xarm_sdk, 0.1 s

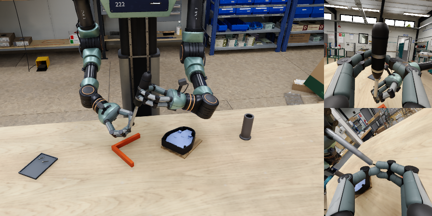R 449 -66 122, 73 65 -23, 46 -71 -53, 0, tips 0 -4 129, 12 4 130, -12 3 130. L 451 -15 274, 2 -95 31, -100 -1 3, 24, tips 0 22 145, 12 -19 146, -12 -20 146. Base. Camera 1280 -54 720, -85 11 -52, 12 99 0
right.set_servo_cartesian([449.3, -65.9, 122.1, -113.3, -54.6, -29.1])
right.set_gripper_position(0)
right.move_thumb(0.0, -4.0, 128.7)
right.move_index(11.5, 3.9, 130.2)
right.move_middle(-11.5, 3.2, 130.0)
left.set_servo_cartesian([450.5, -14.9, 274.2, 5.8, -71.9, 85.2])
left.set_gripper_position(162)
left.move_thumb(0.0, 21.8, 144.5)
left.move_index(11.5, -19.3, 146.1)
left.move_middle(-11.5, -19.5, 146.1)
base.move(0.0, 0.0, 0.0)

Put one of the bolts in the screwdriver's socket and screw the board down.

right.set_servo_cartesian([448.1, -63.8, 122.2, -111.3, -49.7, -30.4])
right.move_thumb(0.0, 0.8, 125.7)
right.move_index(11.5, -0.1, 128.1)
right.move_middle(-11.5, 0.1, 128.5)
left.set_servo_cartesian([450.4, -15.1, 274.5, 5.5, -71.8, 85.4])
left.set_gripper_position(62)
left.move_thumb(0.0, -5.4, 131.2)
left.move_index(11.5, 2.5, 138.0)
left.move_middle(-11.5, 3.0, 136.4)
